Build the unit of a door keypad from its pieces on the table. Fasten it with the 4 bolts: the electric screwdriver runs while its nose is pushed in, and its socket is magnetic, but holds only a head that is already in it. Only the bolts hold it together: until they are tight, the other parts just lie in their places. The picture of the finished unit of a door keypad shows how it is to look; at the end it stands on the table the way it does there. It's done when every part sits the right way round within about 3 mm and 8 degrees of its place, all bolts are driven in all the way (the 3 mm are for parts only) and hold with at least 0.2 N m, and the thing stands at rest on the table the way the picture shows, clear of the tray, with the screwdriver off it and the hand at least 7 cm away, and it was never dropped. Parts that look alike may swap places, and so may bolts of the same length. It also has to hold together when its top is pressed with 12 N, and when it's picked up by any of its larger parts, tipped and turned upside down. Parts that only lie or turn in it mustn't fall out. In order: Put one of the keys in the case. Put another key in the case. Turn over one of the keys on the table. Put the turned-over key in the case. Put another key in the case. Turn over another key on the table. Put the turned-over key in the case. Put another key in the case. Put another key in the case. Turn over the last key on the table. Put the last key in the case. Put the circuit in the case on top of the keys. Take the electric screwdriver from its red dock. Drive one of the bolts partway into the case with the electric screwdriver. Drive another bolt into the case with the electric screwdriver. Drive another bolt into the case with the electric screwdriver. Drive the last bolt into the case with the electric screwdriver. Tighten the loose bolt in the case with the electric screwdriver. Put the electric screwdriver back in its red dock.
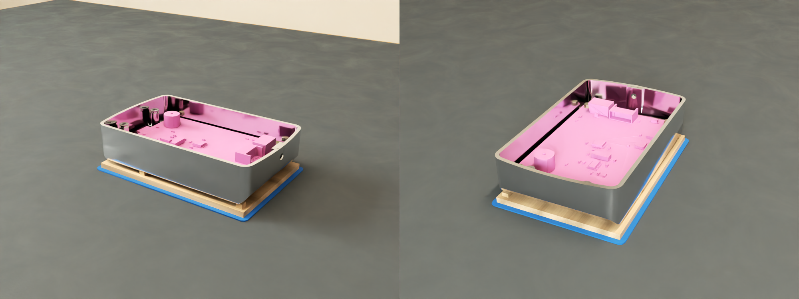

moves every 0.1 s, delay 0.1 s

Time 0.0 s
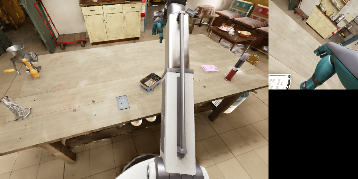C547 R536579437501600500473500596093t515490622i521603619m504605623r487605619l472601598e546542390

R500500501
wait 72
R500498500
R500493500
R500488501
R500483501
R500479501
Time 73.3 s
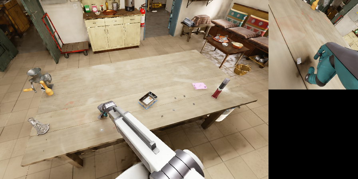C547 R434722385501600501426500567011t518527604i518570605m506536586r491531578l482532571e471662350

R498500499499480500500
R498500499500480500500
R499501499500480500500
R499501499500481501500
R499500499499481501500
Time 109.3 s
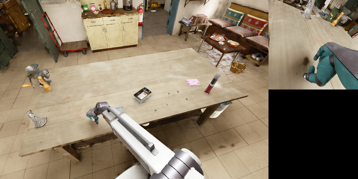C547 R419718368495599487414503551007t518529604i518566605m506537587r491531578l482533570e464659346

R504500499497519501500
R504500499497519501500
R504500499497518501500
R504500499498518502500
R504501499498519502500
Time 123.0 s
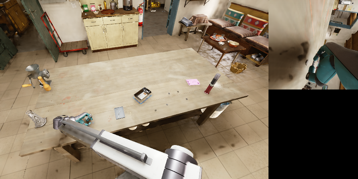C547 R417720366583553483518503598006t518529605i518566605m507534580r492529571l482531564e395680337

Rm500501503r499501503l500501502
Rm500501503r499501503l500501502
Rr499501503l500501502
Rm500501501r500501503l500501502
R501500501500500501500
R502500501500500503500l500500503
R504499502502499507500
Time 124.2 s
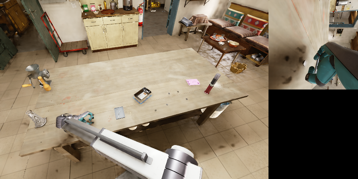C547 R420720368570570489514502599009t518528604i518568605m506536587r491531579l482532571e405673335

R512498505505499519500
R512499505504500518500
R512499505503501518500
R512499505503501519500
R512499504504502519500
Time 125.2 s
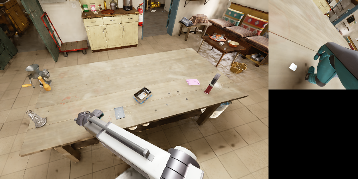C547 R429720373509600500519499598009t518528604i518568605m506536587r491531579l482532571e445661331

R505499502501501507500
hold
R501500501500501501500
hold
hold
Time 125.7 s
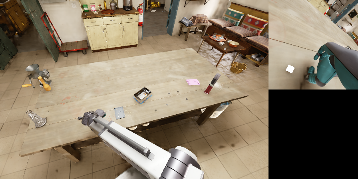C547 R430720373500600501522499598009t518528604i518568605m506536587r491531579l482532571e448661331

hold
hold
hold
hold
R501500501
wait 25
R500499500
R495498498500498500500
R489497494500496500500
R481501489500495500500
R476506485500494500500
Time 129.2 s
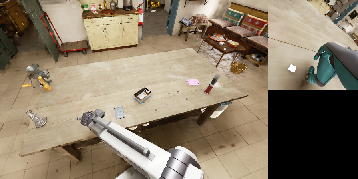C547 R428720372500600501519499598009t518528604i518568605m506536587r491531579l482532571e447661330

R480510487499494500500
R487511491499496501500
R494507496500498501500
hold
hold
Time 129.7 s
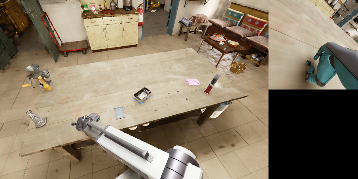C547 R419724366500600501511499599009t518528604i518568605m506536587r491531579l482532571e441664325

hold
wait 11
R500501501
R497504502
R496507502
R496509502
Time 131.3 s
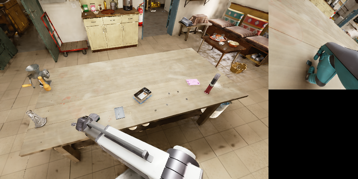C547 R419725366500600501511499599009t518528604i518568605m506536587r491531579l482532571e440666325

R498508501
R499505501
R500502501
R500502501
hold
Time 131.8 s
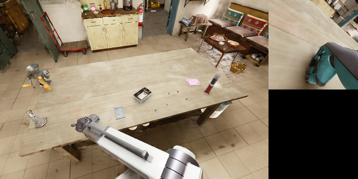C547 R418728366500600501511499599009t518528604i518567604m506536587r491531579l482532571e439668326

R500502501
hold
Ri499501502
Rt500499500
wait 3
Rt500502500i500499501
Rt500505500i501496500
hold
Rt500504500i501496500
Ri500496500
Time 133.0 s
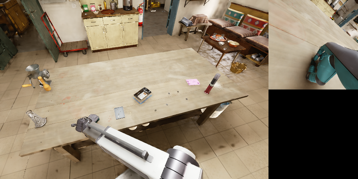C547 R417728367500600501511499599004t518531604i518564604m506536587r491531579l482532571e439668326

Ri500496500
R501502501t500502500i500496500
Rt500503500i501496500
R501503501t500502500i500500501
Rt500501499i500499499m500499499r500500498l501500499
R500502501t500502499i500498499m500498496r500499496l501499496
Rt500503499i500497499
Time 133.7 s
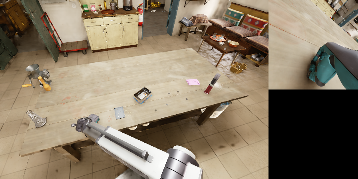C547 R417728367500600501511499599000t518534603i519560603m506536586r491531578l482532570e439668326

R501502501m500498496r500499496l501499496
R501502501m500498496r500499496l501499496
Rm500498496r500499496
Rm500499496r500499496l501500497
Rm500500497r500499496
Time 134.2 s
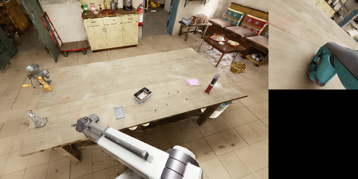C547 R417728366500600501511499599000t518536603i519560603m507533579r492530571l483531563e439668326

Rm500500497r500500496
Rm500500497l501500499
Rr500500497
Rt500501499
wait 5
R501501501
hold
R500500501
R500499501
hold
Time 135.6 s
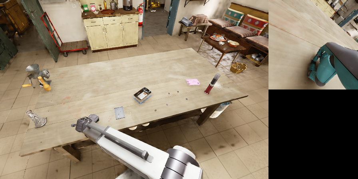C547 R417728366500600501511499599000t518536603i519560603m507533575r492529568l483531560e439668326

R501499502
R501499502
R501499502t500502499i501497499
R500498501
R502495502t500502499
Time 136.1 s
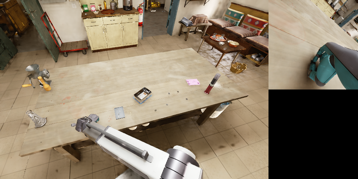C547 R418727367500600501511499599000t518537603i519558603m507533575r492529568l483531560e439667326

R505490504499501500500t500502499i500496499
R513486510499503500500
R524485517498506500500
R535486524498508500500
R542488529498509501500
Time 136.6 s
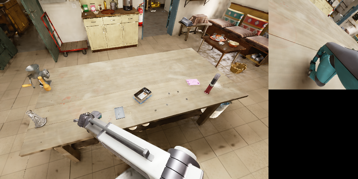C547 R425721371500600499517501599000t518537604i519558604m507533575r492529568l483531560e443662329

R545490532497510501500
R544490532497510500500
R543491532497510500500
R544492533498510500500
R544493534498510500500
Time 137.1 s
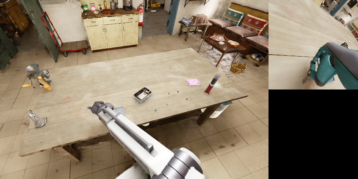C547 R447716387497600494534507594000t518537604i519558604m507533575r492529568l483531560e459656344

R544494533498510500500
R543495532498510501500
R544496532498510501500
R543497532498510501500
R543498532498510501500
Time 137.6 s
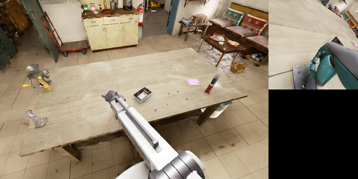C547 R470713404494599490550512586000t518537604i519558604m507533575r492529568l483531560e474653360

R543498532498510501500
R544499531498511501500
R546499531498511501500
R546501533498510501500
R543502533498509501500
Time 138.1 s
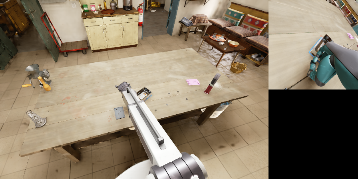C547 R496712422488598487566518573000t518537604i519558604m507533575r492529568l483531560e495652382

R540502531498509501500
R535502526499508501500
R525502519499506500500
R515502511500504500500
R507501505500502500500
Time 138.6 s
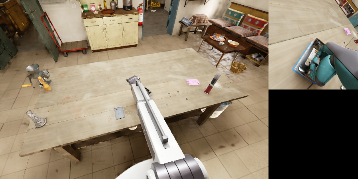C547 R511712432485598486574521564000t518537604i519558604m507533575r492529568l483531560e506651394

R502500501
hold
hold
hold
hold
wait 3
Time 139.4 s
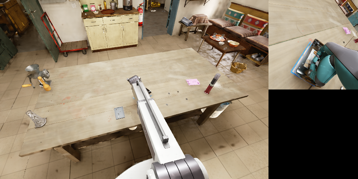C547 R511712432485598486574521564000t518537604i519558604m507533575r492529568l483531560e506651394

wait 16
R500503500
R500508500
R500513500
R501518501
R501519501
R501513501
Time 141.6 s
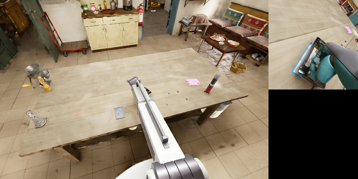C547 R511717432485598486574521564000t518537604i519558604m507533575r492529568l483531560e506655394

R500507501
hold
hold
hold
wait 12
R501502500
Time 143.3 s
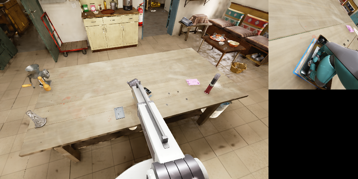C547 R511720432485598486574521564000t518537604i519558604m507533575r492529568l483531560e506658395

R501504500
R500505500
R500505500
R500504501
hold
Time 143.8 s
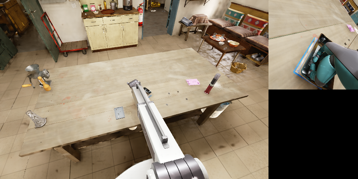C547 R511722432485598486574521564000t518537604i519558604m507533575r492529568l483531560e506660394

R501501501
Rt500503498
hold
hold
hold
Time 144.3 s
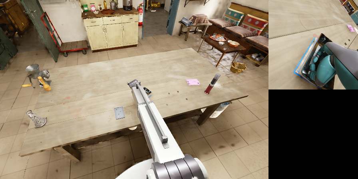C547 R511724433485598486574521564000t518536604i519558604m507533575r492529568l483531560e507662396

hold
Rt500501499i500500499m500501503r500501502l500500502
Rt500498499i500503500m500500506r500500505l500501508
Rt499496500i499505501m500503510r500500506l499501508
Ri499505502r499500505
Ri499503501r499501503l499502504
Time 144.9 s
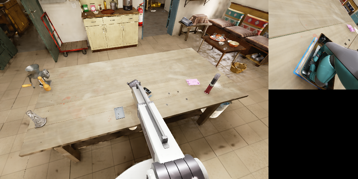C547 R511724433485598486574521564000t518534604i519561604m507534583r492529575l482531567e507662396

Rm499501503l500501502
Rr500501501l500501502
R500499500t500498500r500501501
R500497500
R500493500t500496500i499502500l501500501
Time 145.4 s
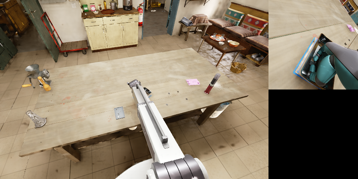C547 R511722432485598486574521564001t517533603i518563605m506536587r491531578l481532570e507660394

R503485500t500496501i500502500
R507478500t500495501i499503500
R515473499t500495501
R520474499t500498500i499503500
R519481500
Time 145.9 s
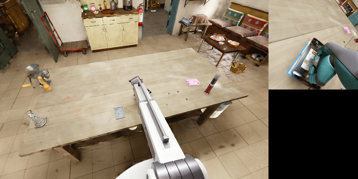C547 R517713433485598486574521564009t517527604i518566605m506536587r491531578l482532570e511652395

R514489501
R508496500
R503499500
hold
hold
hold
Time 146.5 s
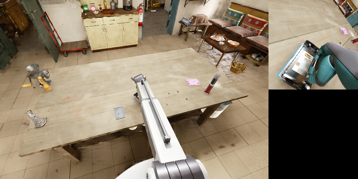C547 R520708431485598486574521564009t517528604i518568605m506536587r491531578l482532570e514648393

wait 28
B499495500
B499486500
B498475500
B497465500
B495455499
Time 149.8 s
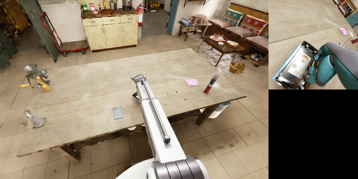C547 R521708438485598486574521564009t517528604i518568605m506536587r491531578l482532570e518648400

B495447499
B495441499
B494436500
B493433500
B494433499
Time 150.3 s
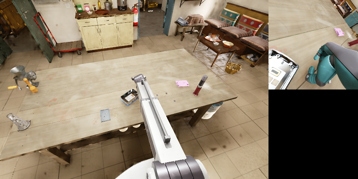C547 R523711433485598486574521564009t517528604i518568605m506536587r491531578l482532570e517651395

B494434499
B494437499
B494442500
B495450500
B496458500
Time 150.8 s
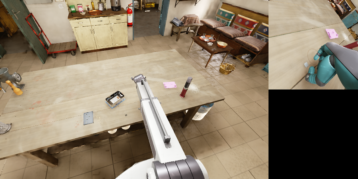C547 R523708432484598486574521564009t517528604i518568605m506536587r491531578l482532570e516648394

B497468499
B498478499
B499489500
hold
hold
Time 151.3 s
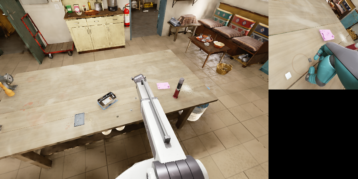C546 R520706435484598486574521564009t517528604i518568605m506536587r491531578l482532570e514645397

hold
hold
hold
hold
hold
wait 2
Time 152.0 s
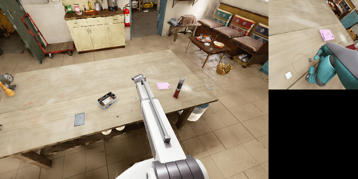C547 R524708433485598486574521563009t517528604i518568605m506536587r491531578l482532570e518648395

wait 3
R500500500
R495501495500498500500
R489502489501496499500
R479504479502493498500
R470506470503490497500
